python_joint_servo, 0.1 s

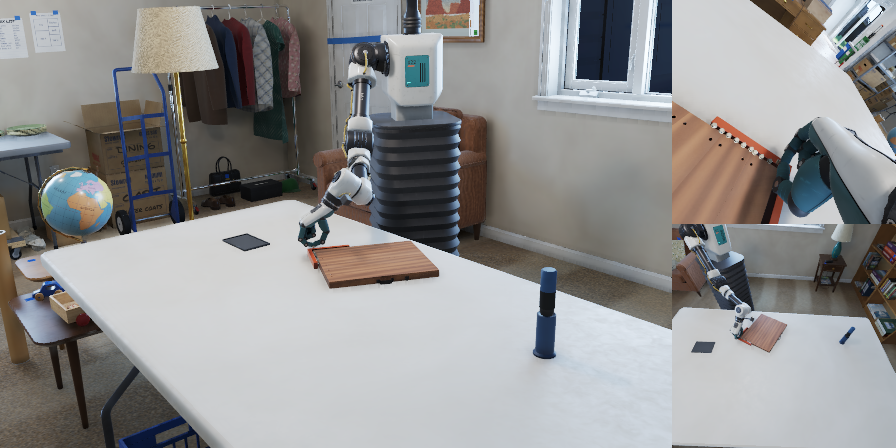R joints 29 9 47 -33 -73 90, 511 -427 28, 0 -4 -100, 9 -100 4, 0, tips 19 40 105, 19 53 107, 6 45 63, -10 43 56, -22 42 51. Torso joints 420. Base. Camera 2448 -526 692, -95 8 -29, 10 99 -4
arm.servo_j([0.509, 0.154, 0.827, -0.567, -1.272, 1.569])
arm.gripper.move(0.000)
arm.move_thumb(0.019, 0.040, 0.105)
arm.move_index(0.019, 0.053, 0.107)
arm.move_middle(0.006, 0.045, 0.063)
arm.move_ring(-0.010, 0.043, 0.056)
arm.move_little(-0.022, 0.042, 0.051)
torso.move(0.420)
base.move(0.000, 0.000, 0.000)

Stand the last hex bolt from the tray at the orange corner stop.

arm.servo_j([0.515, 0.154, 0.789, -0.574, -1.244, 1.588])
arm.move_thumb(0.019, 0.043, 0.104)
arm.move_index(0.020, 0.050, 0.105)
arm.move_little(-0.021, 0.042, 0.052)
